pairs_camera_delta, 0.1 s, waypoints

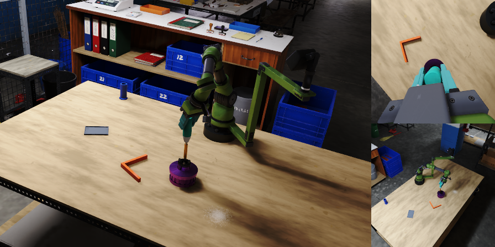R 4 1 1464, -31 63 71, 80 -22 55, 38. Camera 948, 10 -87 -47

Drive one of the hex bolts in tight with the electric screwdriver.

position x=+0 y=+3 z=+1 rotation rx=+0.1 ry=+0.0 rz=+0.0 grip=-37
